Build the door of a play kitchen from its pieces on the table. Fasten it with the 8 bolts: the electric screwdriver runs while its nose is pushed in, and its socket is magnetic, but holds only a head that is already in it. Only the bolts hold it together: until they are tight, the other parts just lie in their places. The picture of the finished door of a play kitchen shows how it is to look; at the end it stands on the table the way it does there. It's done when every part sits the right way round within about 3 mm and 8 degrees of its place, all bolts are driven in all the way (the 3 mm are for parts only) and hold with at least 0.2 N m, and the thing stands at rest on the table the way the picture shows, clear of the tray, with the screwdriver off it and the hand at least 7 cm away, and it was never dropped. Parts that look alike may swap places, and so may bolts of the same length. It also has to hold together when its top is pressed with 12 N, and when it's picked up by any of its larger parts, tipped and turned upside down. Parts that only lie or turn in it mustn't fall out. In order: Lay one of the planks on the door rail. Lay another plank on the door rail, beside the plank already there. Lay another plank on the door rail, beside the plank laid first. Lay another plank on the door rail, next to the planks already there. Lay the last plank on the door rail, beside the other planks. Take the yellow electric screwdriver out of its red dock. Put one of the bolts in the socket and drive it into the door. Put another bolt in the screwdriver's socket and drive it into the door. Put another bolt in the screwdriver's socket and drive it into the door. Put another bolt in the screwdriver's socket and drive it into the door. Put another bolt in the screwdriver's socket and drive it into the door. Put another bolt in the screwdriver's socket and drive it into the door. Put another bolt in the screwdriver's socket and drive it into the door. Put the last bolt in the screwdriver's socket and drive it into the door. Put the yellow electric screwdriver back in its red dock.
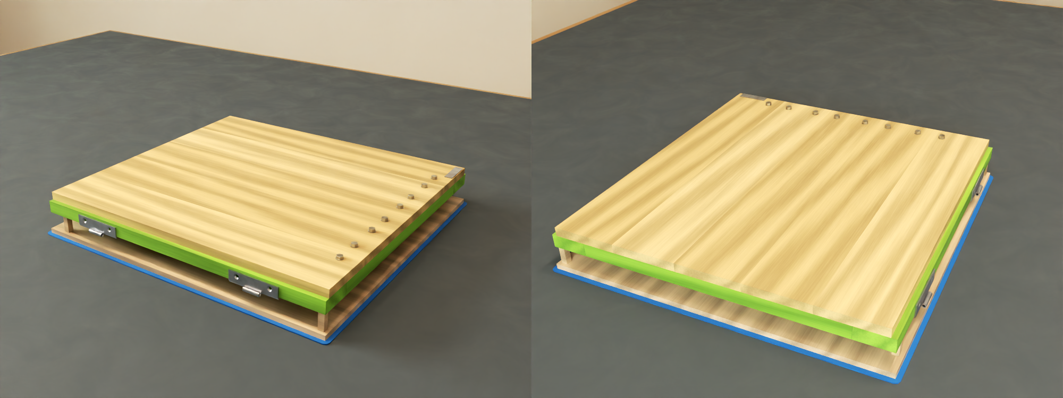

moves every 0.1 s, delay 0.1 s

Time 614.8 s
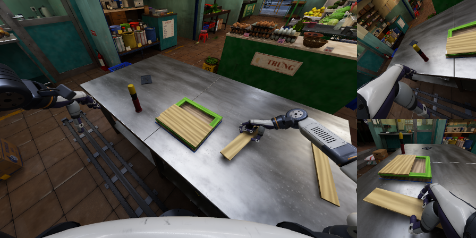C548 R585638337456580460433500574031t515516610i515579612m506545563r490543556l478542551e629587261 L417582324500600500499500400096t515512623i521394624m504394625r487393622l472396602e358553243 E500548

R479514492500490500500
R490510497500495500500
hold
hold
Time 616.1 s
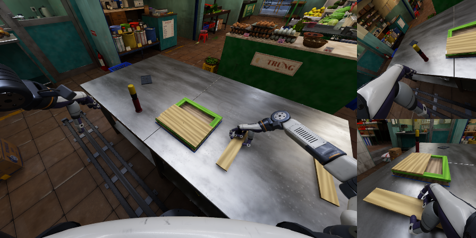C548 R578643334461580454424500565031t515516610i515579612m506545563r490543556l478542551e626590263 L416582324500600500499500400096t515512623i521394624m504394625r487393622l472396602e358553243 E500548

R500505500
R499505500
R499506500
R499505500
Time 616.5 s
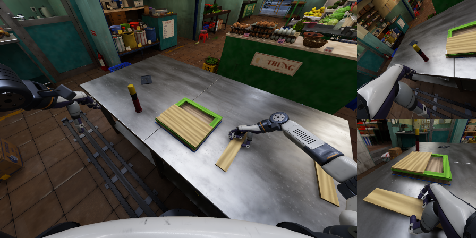C548 R578646334461580454424500565031t515516610i515579612m506545563r490543556l478542551e626591264 L416582324500600500499500400096t515512623i521394624m504394625r487393622l472396602e358553243 E500548

R500505500
R500505499
R500505499
R500500500t501512497
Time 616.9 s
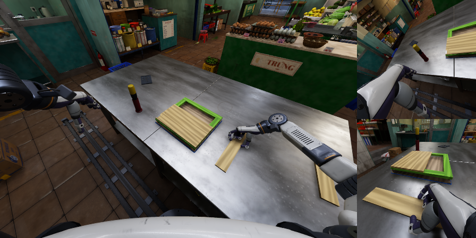C548 R578647334461580455424500565031t515515610i515579612m506545563r490543556l478542551e625592264 L417582324500600500499500400096t515512623i521394624m504394625r487393622l472396602e358553243 E500548

R500499500i501489498
hold
hold
hold
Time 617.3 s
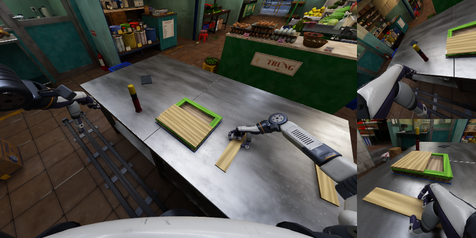C548 R578647334461580454424500565031t516516610i515579612m506545563r490543556l478542551e625592264 L416582324500600500499500400096t515512623i521394624m504394625r487393622l472396602e358553243 E500548

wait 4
Rt500507499i501493499
Rt500501500i500499500
Rt500499502i500501503
Rt499499502
hold
Rt500499501
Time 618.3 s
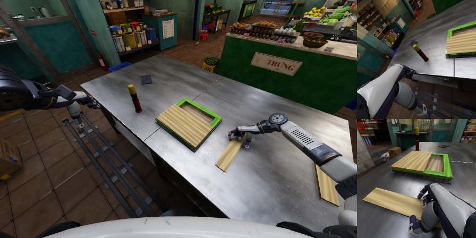C548 R578647334461580454424500565033t515514612i515580615m506545563r490543556l478542551e625592264 L417582324500600500499500400096t515512623i521394624m504394625r487393622l472396602e358553243 E500548

R501500499
R501498499i500500499
R500495500
R500491500
R500487500t500499500i500501500m500499504r500498502l500499501
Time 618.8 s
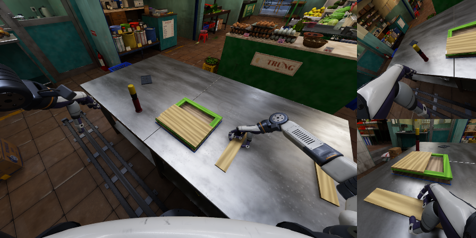C548 R578645334461580454424500565033t515514613i515580614m506545563r490543556l478542551e626591263 L416582324500600500499500400096t515512623i521394624m504394625r487393622l472396602e358553243 E500548

R500483500t500498500i500502500m500499507r500499504l500500503
R500484500m500499507r500497505l500499504
Rt500498500m500500506r500499506l501497504
R500498500i500501500m500500504l501498505
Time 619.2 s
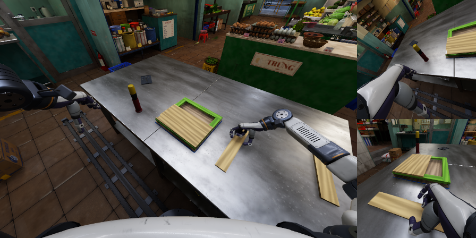C548 R578639334461580454424500565035t515512613i515582614m506543571r490540562l478540555e627589263 L417582324500600500499500400096t515512623i521394624m504394625r487393622l472396602e358553243 E500548

Rm500500503r500501503
Rr500500502
R500500500r500500502l500500501
hold
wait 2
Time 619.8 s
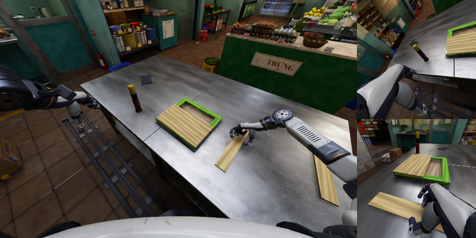C548 R578639334461580454424500565037t515511613i515583614m506543574r490540566l479539559e627589263 L417582324500600500499500400096t515512623i521394624m504394625r487393622l472396602e358553243 E500548

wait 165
R499496501500501500500t500501500i500499500
R497485503500504500500t500504500i500496500m500500499r500500499l500500499
R495479505501508500500t500507499i501492499m500500497r500500497l501500497
R492484508501514499500t500508499i501492499
R489492511500518499500i501495499m500500497r500500497l501501497
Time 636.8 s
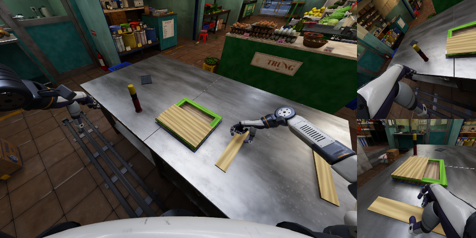C548 R576633335458580458430500571029t515516612i516577614m506543572r490540564l479539557e630586260 L417582324500600500499500400096t515512623i521394624m504394625r487393622l472396602e358553243 E500548

R488495512500519500500t500495499i499506499m500500502r500500502l500500502
R488497512500520500500m500500503r500500502
R488497512501520499500i499506499l500500503
R487497511501520499500r500500501
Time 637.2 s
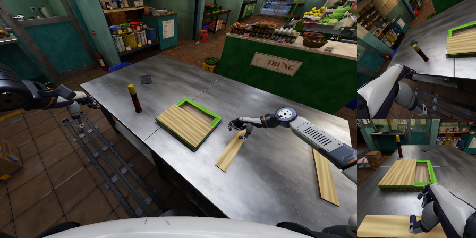C548 R571631340449581469449501586031t515515611i515579613m506543573r490540565l479539558e631584257 L416582324500600500499500400096t515512623i521394624m504394625r487393622l472396602e358553243 E500548

R487496510500520499500m500500501l500500501
R487496511500520499500
R487496511501520499500
R486497511501520499500
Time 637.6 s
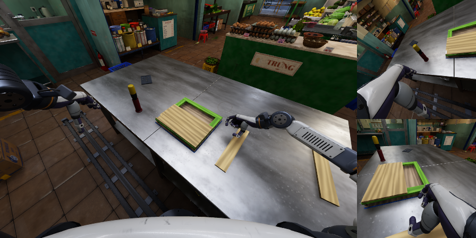C548 R565630346444582487479501598035t515513611i515581612m506543574r490540566l479539559e633581255 L416582324500600500499500400096t515512623i521394624m504394625r487393622l472396602e358553243 E500548

R487497511500520500500
R487496511500519500500
R488496511500519499500
R487497512500520499500
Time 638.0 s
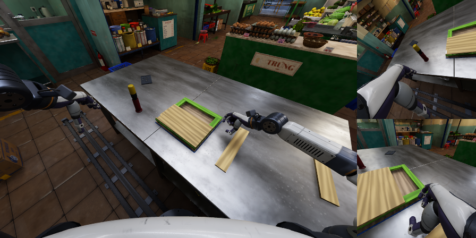C548 R559628351443582503507501600035t515513611i515581612m506543574r490540566l479539559e632583257 L416582324500600500499500400096t515512623i521394624m504394625r487393622l472396602e358553243 E500548

R487497513500521499500e487521512
R487497513500520499500
R487497512500520499500
R486497512500520499500
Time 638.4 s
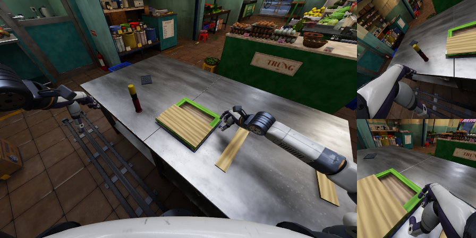C548 R554627357447583519535501594035t515513611i515581612m506543574r490540566l479539559e625593263 L417582324500600500499500400096t515512623i521394624m504394625r487393622l472396602e358553243 E500548

R486497511500520499500
R485497511500520499500
R485497511499520499500
R485497512499520499500e467518528
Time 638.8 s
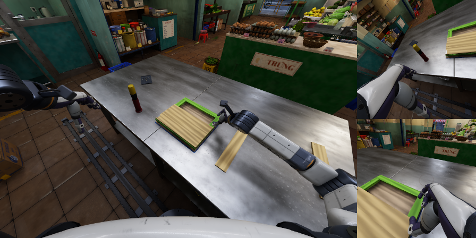C548 R548626363455583533560501580035t515513611i515581612m506543574r490540566l479539560e613604272 L416582324499600500499500400096t515512623i521394624m504394625r487393622l472396602e358553243 E500548

R485497512499520499500
R485497513499520499500
R484497513499519499500
R486497512500518499500
